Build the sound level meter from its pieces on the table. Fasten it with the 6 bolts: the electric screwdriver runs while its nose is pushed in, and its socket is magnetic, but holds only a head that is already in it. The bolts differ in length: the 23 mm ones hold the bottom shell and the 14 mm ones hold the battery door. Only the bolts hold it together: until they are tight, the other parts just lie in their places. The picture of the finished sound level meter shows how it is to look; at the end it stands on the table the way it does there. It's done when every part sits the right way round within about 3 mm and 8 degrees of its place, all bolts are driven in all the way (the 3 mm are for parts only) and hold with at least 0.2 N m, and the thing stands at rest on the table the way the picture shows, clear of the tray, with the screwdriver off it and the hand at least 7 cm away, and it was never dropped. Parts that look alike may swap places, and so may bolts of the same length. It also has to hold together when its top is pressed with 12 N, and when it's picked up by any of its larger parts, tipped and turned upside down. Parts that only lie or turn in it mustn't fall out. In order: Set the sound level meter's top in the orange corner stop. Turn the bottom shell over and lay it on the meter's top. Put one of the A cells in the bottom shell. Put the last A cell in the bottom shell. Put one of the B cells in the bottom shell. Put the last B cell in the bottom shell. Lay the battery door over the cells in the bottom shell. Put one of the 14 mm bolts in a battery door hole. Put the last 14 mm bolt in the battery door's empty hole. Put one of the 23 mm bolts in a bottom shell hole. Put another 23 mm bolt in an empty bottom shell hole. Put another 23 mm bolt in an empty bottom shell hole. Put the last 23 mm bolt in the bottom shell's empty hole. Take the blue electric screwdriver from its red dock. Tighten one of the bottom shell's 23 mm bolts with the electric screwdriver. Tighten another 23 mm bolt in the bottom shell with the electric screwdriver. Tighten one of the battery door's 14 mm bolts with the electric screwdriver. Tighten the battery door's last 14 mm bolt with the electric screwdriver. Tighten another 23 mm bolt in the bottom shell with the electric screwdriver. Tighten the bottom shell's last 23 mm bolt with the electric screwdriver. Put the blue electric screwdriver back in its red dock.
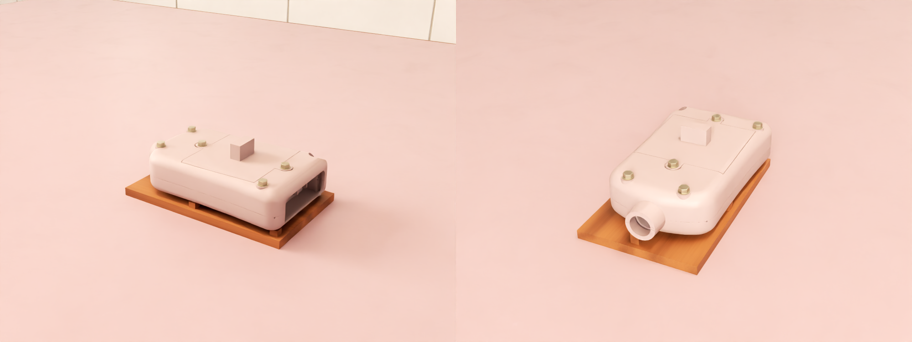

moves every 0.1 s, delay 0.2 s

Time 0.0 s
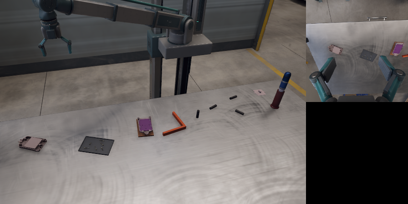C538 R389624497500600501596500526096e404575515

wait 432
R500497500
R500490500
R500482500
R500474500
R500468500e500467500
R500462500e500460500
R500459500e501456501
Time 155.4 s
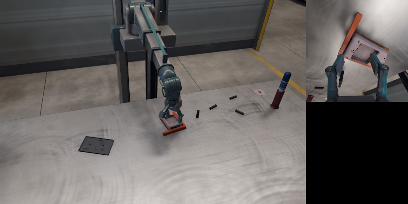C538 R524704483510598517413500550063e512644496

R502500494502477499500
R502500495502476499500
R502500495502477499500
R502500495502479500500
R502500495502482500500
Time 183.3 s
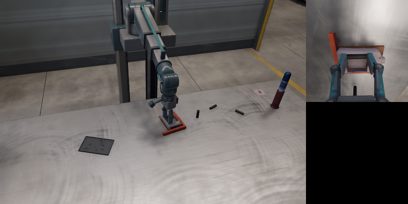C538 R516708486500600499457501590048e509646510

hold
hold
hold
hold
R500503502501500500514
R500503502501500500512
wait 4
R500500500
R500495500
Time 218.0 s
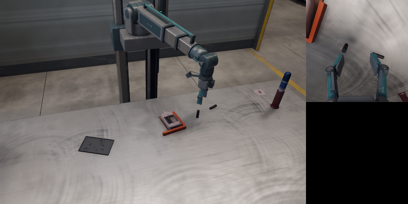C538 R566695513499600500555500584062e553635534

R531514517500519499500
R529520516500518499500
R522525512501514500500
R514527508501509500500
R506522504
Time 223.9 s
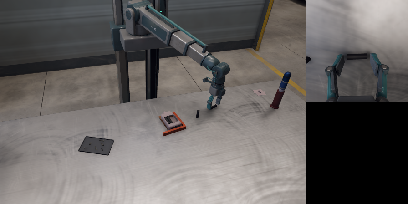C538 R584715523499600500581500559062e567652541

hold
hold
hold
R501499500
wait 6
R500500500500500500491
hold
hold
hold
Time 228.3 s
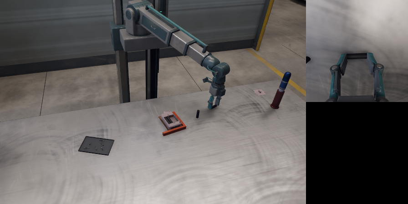C538 R584714523499600500581500559048e567650541

R478465487500486501500
R469472483500481501500
R464481481499478501500
R462489480499477501500
R462492480498476501500
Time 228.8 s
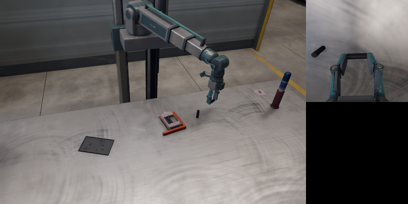C538 R577701518499600500569501572048e559640537

R462494480498476501500
R462494480498476501500
R461495479498476501500
R461494478498476501500
R461494477498476501500
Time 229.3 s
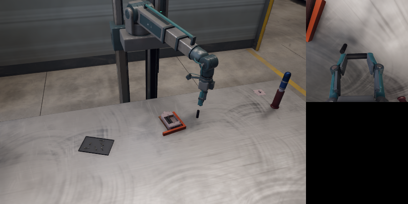C538 R561698510499600497539503592048e545637532

R462494478499476501500
R464494478499476501500
R464494479498476501500
R464494479498476500500
R463496480498477500500
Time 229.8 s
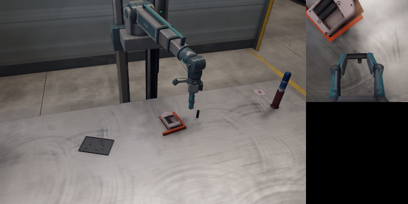C538 R544695500500600495504505600048e531635524

R462498479498477500500
R463504480498477500500
R464512482498478500500
R471520486499482500500
R483526492
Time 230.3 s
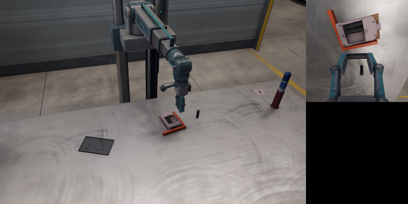C538 R528695491503600493470508595048e517635518

R494525496
R499516499
hold
hold
hold
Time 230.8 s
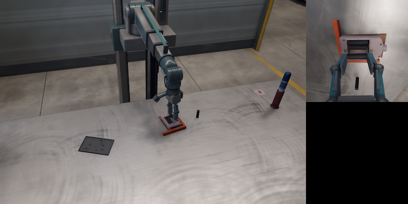C538 R523704488504600492458508590048e513642516

hold
R500500500
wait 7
R500501500499499500500
R500503500
R500505501498500500500
R500506501
R500507500
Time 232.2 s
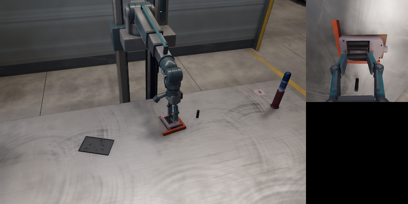C538 R523705489504600491458509590048e513643517

R500506500
R500505500
R500503501
R499502502
R499501502
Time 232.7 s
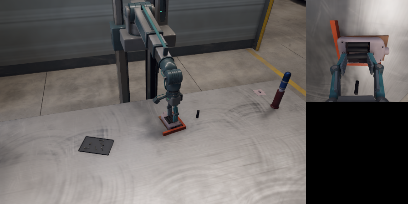C538 R523707489504599490458510590048e513645517

R499500502
R500501501503500501500
R500501500506500502500
R501502500508500503500
R500501500507500503500
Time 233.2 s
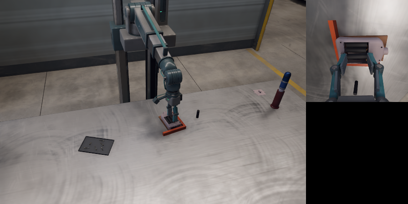C538 R522707489503600493458507590048e513645516

R500502501505500502500
R499502501
R499503501
hold
R500502501
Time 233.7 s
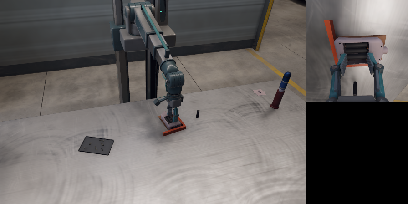C538 R522708490500600500458500591048e514646512

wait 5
R500501501500500500515
R500501501500500500512
hold
hold
R500501500
hold
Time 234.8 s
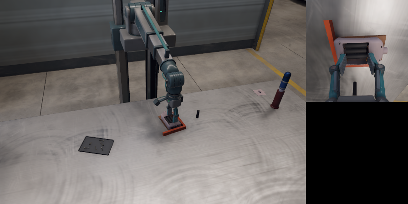C538 R522708490500600499458500591061e514646513

hold
R500495499
R500489499
R501484499500500500505
R501483500
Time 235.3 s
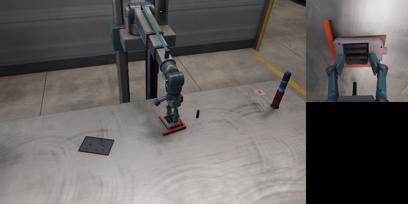C538 R522708490500600500458500591060e514645513

R501487500
R500493500500500500496
hold
hold
hold
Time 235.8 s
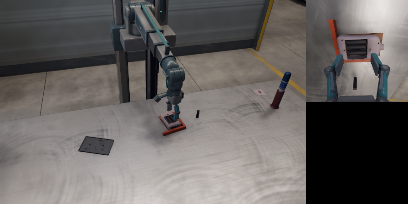C538 R522702490500600499458500591063e515641513

hold
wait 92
R500500500501500499460
R501500501502500497460
R502501501503499494460
R503501501504499491462
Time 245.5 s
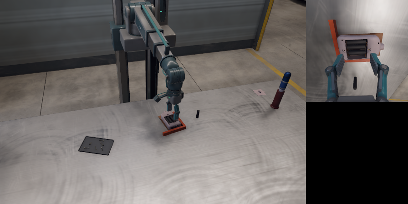C538 R523702490501600500458500591053e514641512

R504502501505499489500
R504502501506500488500
R504502502506500487500
R504501502506500487500
R503503502505500489500
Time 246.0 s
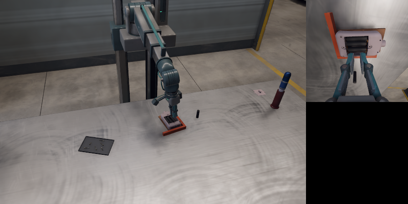C538 R524703490517598508457500590015e508643509

R502509501504500492500
R501512501
R501510500501500498500
R500505500
hold
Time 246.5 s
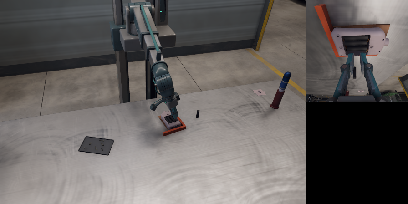C538 R525706491527595513457500590015e504647507

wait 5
R500501500
R500502500
R500503500
R500503500
R500503500500500499500
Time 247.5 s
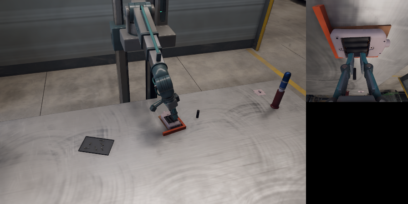C538 R525707491527595513457500590015e504648507

hold
R500500500500500500500
R500501500
hold
hold
